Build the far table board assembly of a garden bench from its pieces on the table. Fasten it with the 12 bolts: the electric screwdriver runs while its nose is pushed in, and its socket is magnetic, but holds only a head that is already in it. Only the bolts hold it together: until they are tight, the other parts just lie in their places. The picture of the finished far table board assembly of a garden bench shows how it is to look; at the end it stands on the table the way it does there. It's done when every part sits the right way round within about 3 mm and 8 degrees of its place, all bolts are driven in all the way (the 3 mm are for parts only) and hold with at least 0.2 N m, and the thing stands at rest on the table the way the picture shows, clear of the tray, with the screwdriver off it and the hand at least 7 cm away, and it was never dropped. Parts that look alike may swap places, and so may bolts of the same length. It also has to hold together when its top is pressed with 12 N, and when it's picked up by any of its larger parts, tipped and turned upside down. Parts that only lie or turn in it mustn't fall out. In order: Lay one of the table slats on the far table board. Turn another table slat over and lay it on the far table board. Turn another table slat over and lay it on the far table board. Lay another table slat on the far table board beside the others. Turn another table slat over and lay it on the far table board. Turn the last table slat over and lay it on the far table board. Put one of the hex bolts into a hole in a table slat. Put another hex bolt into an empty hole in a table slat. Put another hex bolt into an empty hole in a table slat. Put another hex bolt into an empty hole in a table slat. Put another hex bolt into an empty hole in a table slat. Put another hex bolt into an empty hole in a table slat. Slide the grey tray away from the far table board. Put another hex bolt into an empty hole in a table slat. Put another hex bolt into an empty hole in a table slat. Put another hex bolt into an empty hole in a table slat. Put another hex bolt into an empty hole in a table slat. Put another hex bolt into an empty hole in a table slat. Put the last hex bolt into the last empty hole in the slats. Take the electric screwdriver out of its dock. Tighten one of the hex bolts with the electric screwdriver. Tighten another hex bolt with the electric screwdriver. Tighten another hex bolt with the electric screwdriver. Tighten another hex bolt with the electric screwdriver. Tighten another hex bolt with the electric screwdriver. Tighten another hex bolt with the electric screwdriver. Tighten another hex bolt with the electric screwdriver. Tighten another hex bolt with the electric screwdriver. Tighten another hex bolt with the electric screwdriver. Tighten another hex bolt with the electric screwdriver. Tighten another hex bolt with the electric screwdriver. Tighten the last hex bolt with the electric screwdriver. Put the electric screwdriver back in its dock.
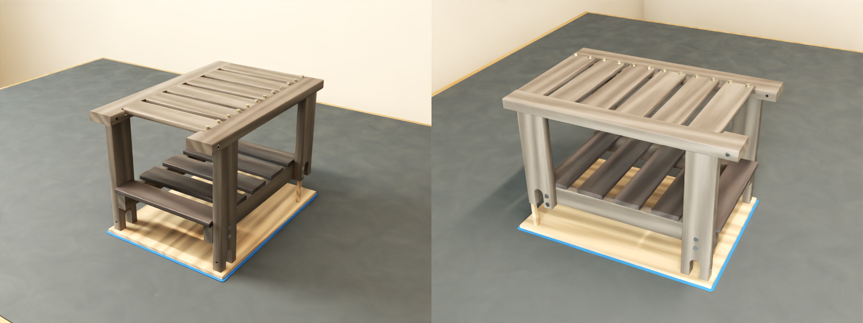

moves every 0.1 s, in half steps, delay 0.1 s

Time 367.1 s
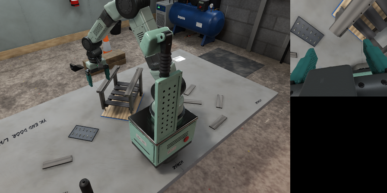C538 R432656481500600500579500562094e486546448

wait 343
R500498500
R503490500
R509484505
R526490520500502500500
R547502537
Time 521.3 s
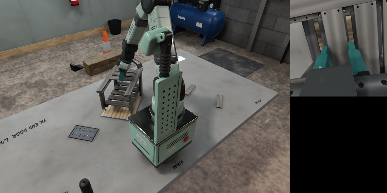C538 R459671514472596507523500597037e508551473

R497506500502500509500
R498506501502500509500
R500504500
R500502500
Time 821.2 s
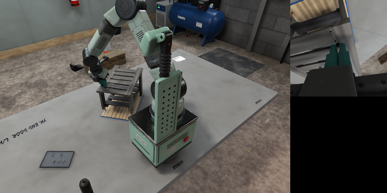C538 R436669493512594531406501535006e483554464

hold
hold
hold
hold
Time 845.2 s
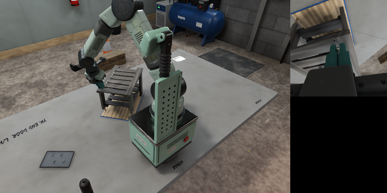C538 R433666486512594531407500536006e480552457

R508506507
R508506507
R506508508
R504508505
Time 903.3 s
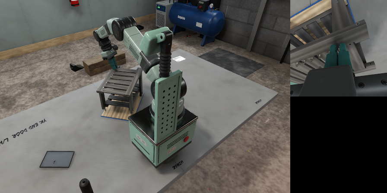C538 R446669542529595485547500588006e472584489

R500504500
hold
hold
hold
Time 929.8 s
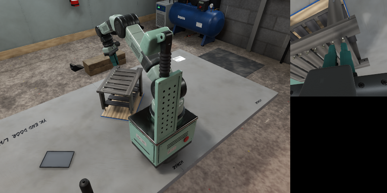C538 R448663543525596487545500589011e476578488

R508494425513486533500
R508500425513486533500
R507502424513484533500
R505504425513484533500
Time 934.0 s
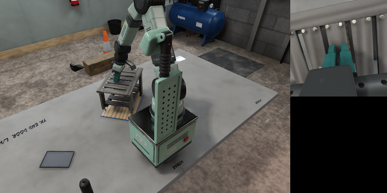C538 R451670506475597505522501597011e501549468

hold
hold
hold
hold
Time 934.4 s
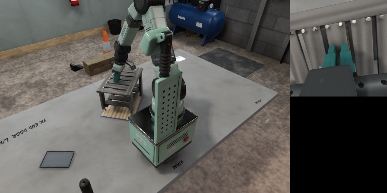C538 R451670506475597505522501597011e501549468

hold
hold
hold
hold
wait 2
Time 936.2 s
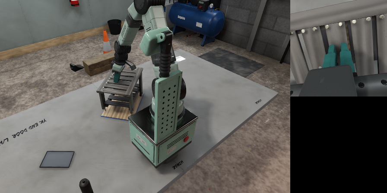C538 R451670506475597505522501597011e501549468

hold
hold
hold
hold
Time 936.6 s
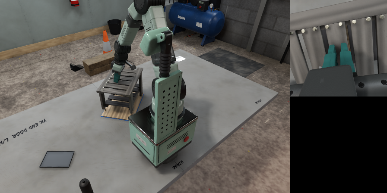C538 R451670506475597505522501597011e501549468

hold
hold
hold
hold
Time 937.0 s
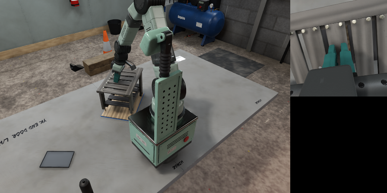C538 R451670506475597505522501597011e501549468

hold
hold
hold
hold
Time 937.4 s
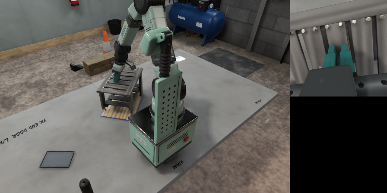C538 R451670506475597505522501597011e501549468

hold
hold
hold
hold
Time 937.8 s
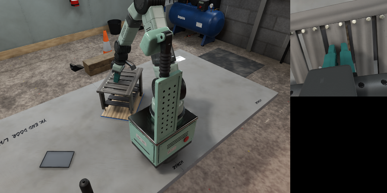C538 R451670506475597505522501597011e501549468

hold
hold
hold
hold
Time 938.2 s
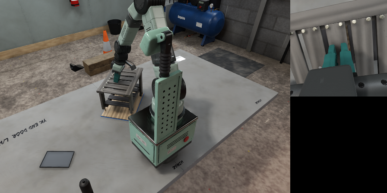C538 R451670506475597505522501597011e501549468

R499498498
R498486497
R494474489
R485470471
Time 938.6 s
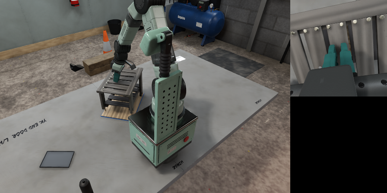C538 R451669506475597505522501597011e502549467

R475474448
R462476425500502500500
R456480410500504500500
R457484402500504500500
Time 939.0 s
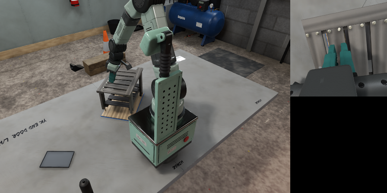C538 R445663494475597505523501597011e501545459

R461488401500504500540
R464492401500506500540
R463494400500506500540
R464496401498504501540
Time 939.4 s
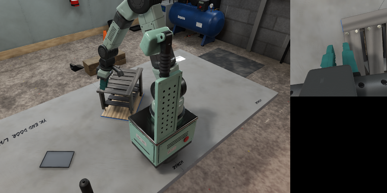C538 R437661473475597507527500596025e497541446

R467498402498504501532
R470498399499506498500
R471498391499506498500
R479496388499506498500
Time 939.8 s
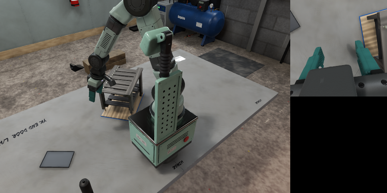C538 R430660452476597507531500595065e494540436

R486496384498504497500
R487498386498504494500
R490502389497506492500
R495502392497506492500
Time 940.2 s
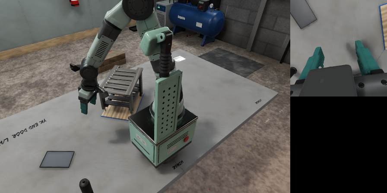C538 R427660429479597507534500594065e492540426

R500500396497504492500
R502498392497502492500
R504498388495502491500
R507494391495502491500e483508481
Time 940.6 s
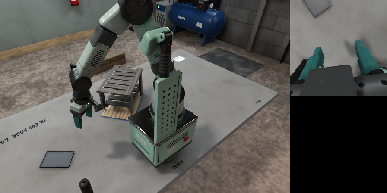C538 R427660406484599506537500593065e489541418

R511492393495500491500
R514492393497500492500e478510484
R518496390495500491500
R522502394495500491500e470516480
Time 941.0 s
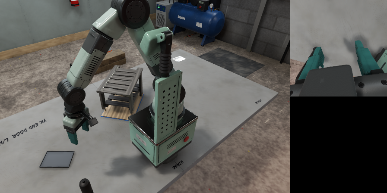C538 R429658384491599504537500593065e485543414

R525504392495500491500
R525502395497500492500e466522476
R524500400497500492500e464522477
R527502404e466524476
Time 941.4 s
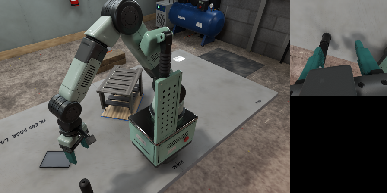C538 R434659362497600502537500593065e479547408

R528504412496500495500
R525508428e476522473
R517514447
R510518467
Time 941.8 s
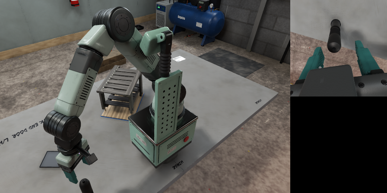C538 R440660345499600500537500593065e473552403

R505518484
R501512494
hold
hold
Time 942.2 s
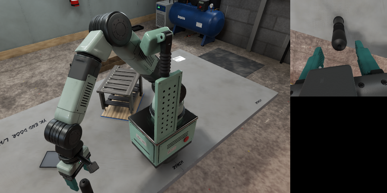C538 R441663342499600500537500593065e471554399

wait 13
R503508500
R504520499
R504540499500500497500
R503556500500500497488
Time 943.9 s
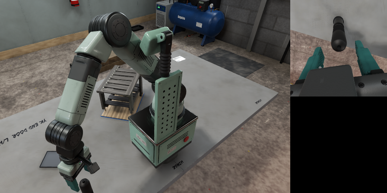C538 R441665342499600500537500593065e471555399

R501566502500500500500
R500568500
R502560499
R500548500
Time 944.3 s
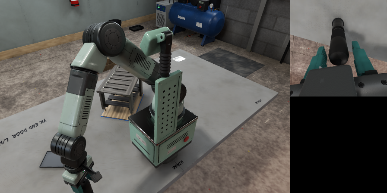C538 R441677342500600500537500593053e466560394

R500534500
R500520500
R501510502
R500504500500500500460
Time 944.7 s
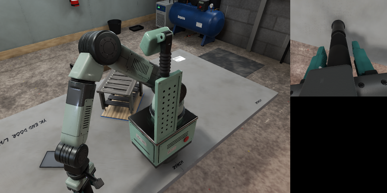C538 R441685342500600500537500593053e463564391

R500502500500500500460
R500500500500500500460
R498500501500500500490
R498500501500500500490
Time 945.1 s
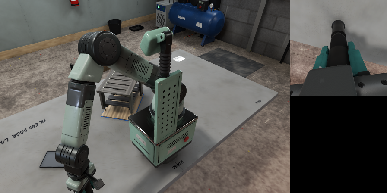C538 R441686342500600500537500593037e463565391

R500500500500500500490
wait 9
Re524492476
hold
R500500500
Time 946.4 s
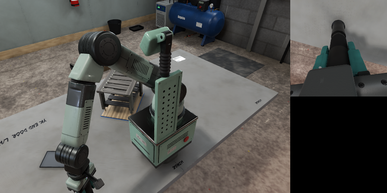C538 R441686342500600500537500593037e464564389

hold
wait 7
Re492502506
Re485504514
R498494501e485504519
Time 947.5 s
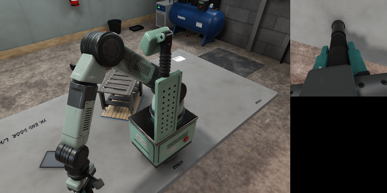C538 R441686342500600500537500593037e465564388

R500476503
R498450504
R497418500
R498402497
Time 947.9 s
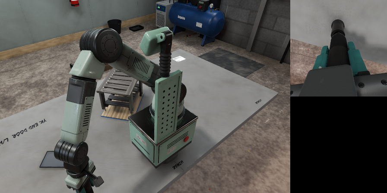C538 R441681343500600500537500593037e465562392

R502400496e534460537
R500412503
R494428525
R488448550
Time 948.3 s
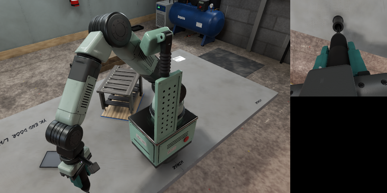C538 R441662343500600500537500593037e472554400

R482460577500504500500
R479468597500506500500
R477472611502508499500
R477474614502508499500
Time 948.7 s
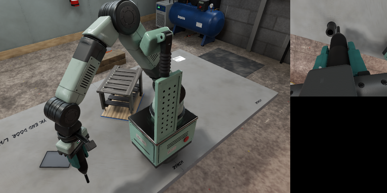C538 R438653357500600499539501592037e478547410

R476480610500508500500
R478482608501506502500
R480480609501506502500
R482476610500508500500
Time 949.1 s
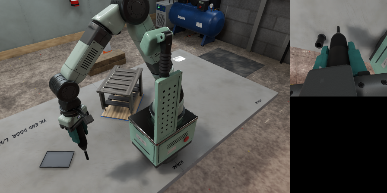C538 R433649380500600500544500590037e486543420

R486474612502508499500
R490474611502508499500
R494474613500508500500
R494476613501508502500
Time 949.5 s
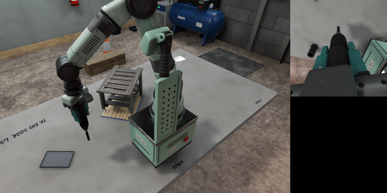C538 R430645403500600500549500587037e493540426

R496480609
R497480611502504499500
R499476607
R501474606500502500500
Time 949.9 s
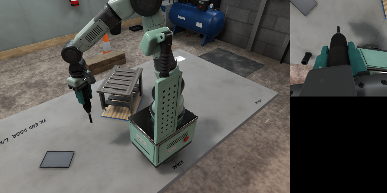C538 R429640426500600500552500585037e498539430

R500474608
R500474608
R502474607
R509474609
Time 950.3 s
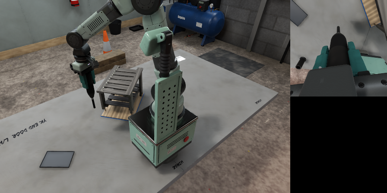C538 R430635448500600500553500585037e500539434

R510474608
R507476601
R506482584
R506490564
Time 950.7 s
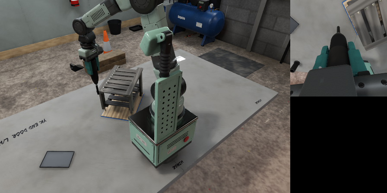C538 R431630471500600500553500585037e499540440

R503500540
R501506524
R499506511
hold
